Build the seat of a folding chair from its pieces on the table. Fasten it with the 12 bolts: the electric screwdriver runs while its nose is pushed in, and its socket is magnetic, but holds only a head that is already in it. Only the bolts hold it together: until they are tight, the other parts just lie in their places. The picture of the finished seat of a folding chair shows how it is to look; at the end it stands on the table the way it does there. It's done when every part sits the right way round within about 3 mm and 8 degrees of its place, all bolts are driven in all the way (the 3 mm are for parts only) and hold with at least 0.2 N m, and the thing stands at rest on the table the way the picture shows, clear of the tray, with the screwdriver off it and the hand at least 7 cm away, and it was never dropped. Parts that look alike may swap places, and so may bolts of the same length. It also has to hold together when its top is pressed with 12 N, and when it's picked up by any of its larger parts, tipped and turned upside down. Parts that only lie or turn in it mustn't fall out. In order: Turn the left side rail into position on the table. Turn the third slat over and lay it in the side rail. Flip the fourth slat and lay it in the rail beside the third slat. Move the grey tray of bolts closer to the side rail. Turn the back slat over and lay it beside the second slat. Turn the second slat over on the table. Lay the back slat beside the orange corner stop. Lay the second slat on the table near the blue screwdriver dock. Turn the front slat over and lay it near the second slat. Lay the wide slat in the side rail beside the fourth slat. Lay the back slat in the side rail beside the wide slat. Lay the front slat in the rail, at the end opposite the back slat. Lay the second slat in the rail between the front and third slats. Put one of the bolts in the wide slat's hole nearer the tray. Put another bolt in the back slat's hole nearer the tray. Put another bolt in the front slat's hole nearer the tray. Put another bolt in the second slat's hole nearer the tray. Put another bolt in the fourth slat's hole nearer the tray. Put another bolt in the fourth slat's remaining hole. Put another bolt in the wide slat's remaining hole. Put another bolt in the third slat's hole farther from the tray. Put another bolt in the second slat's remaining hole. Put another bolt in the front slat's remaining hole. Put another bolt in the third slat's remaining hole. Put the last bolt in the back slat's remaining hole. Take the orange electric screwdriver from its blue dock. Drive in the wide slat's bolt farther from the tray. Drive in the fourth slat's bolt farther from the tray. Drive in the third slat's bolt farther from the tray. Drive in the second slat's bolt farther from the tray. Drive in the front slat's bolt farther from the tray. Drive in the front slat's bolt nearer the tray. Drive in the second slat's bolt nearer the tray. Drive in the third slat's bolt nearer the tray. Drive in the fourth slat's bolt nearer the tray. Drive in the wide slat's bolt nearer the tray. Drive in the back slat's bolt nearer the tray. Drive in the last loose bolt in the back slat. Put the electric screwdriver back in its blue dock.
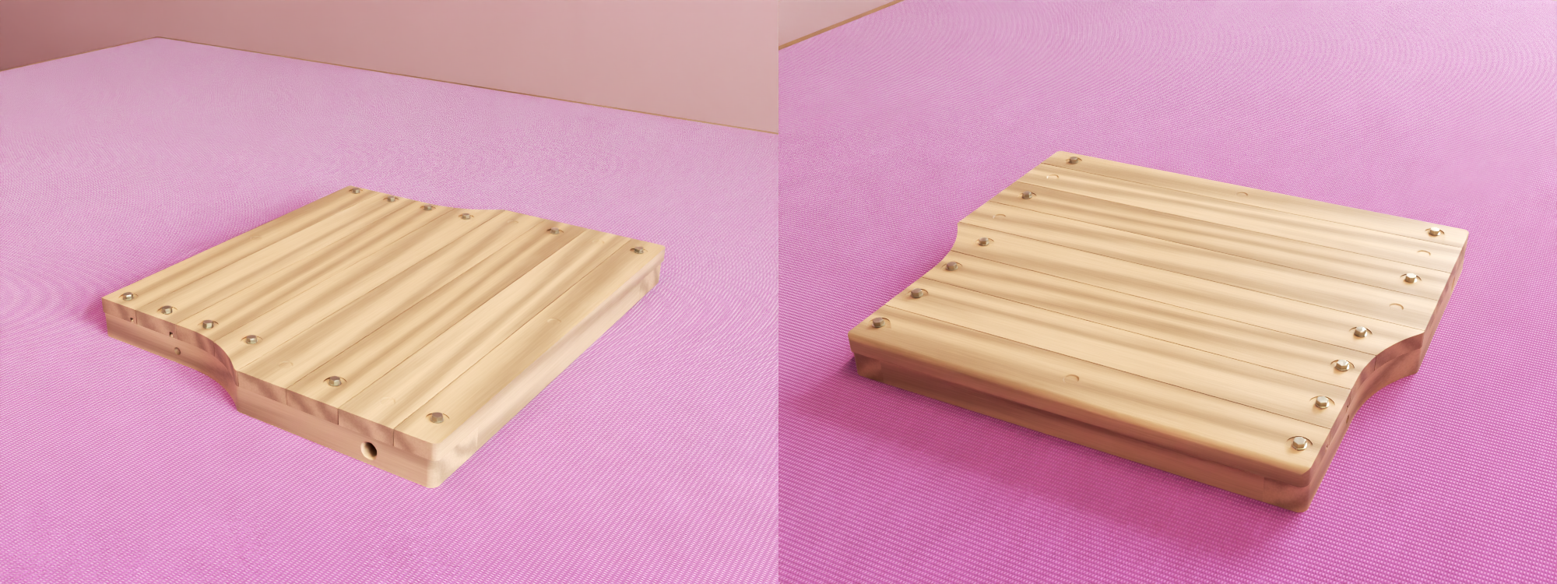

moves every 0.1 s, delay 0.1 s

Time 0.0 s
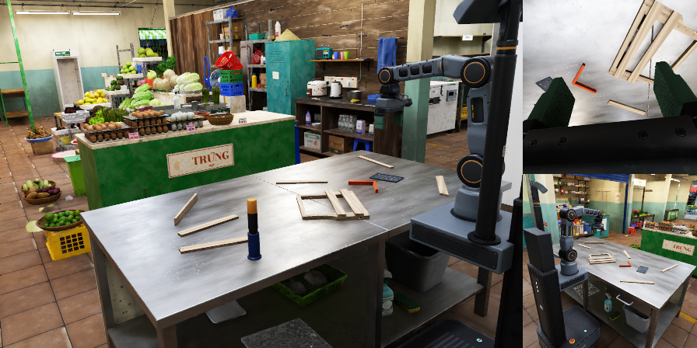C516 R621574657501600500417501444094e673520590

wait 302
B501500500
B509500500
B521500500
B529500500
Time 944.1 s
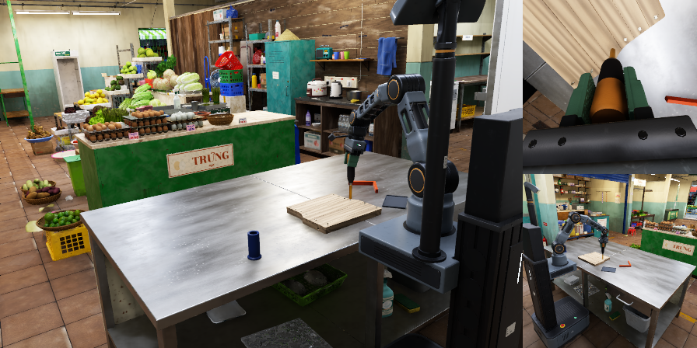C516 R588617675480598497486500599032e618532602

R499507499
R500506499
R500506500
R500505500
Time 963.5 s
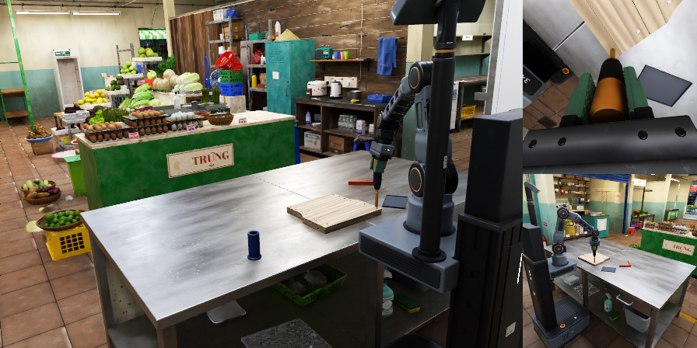C516 R609617648480598497486500599032e627521579

R500504500
R500505500
R500505499
R500505499
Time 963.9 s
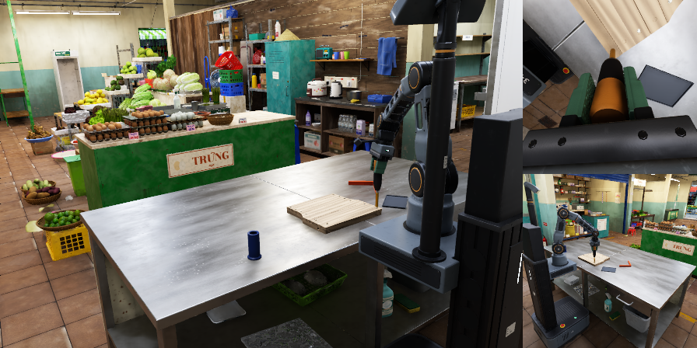C516 R609617648480598497486501599032e627522579

R499506500
R499506500
hold
R499504500
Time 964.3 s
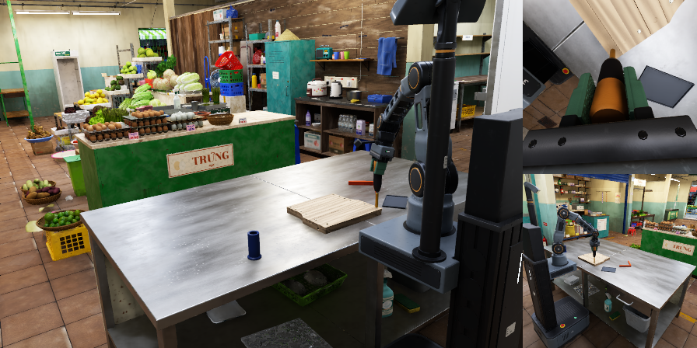C516 R609618648480598497486500599032e627522580

hold
R500505501
R500505500
hold
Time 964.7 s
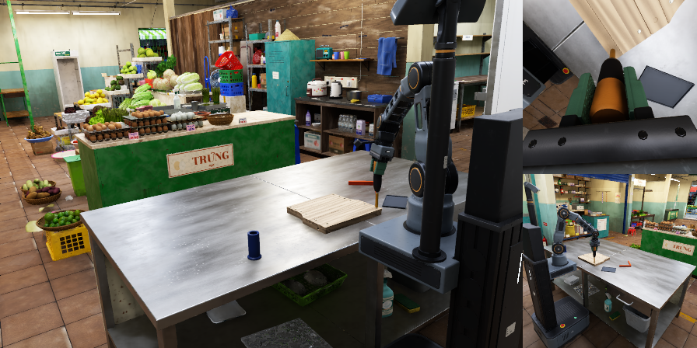C516 R609618648480598496486501599032e627522580

hold
hold
hold
hold
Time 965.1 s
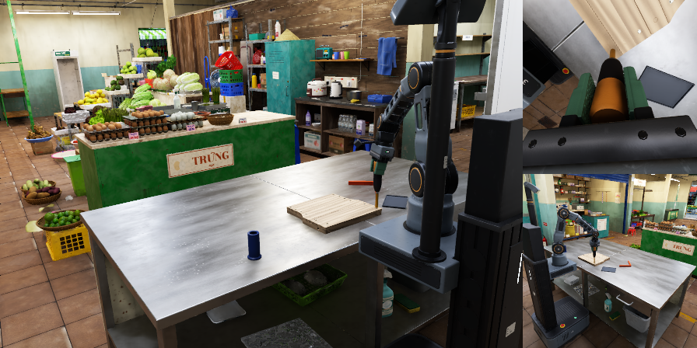C516 R609618648480598497486501599032e627522580

R500504500
hold
hold
hold
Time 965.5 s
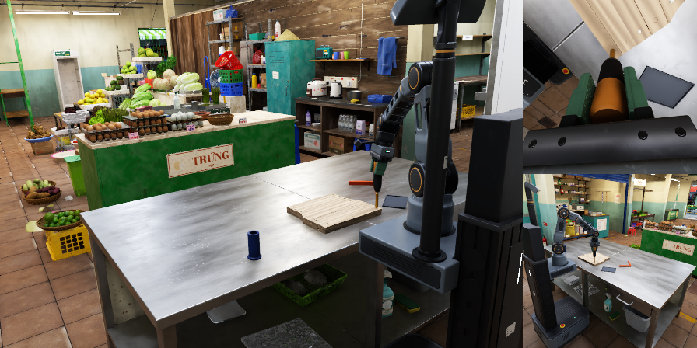C516 R609619648480598497486501599032e627522580

R500504500
hold
hold
R499505501
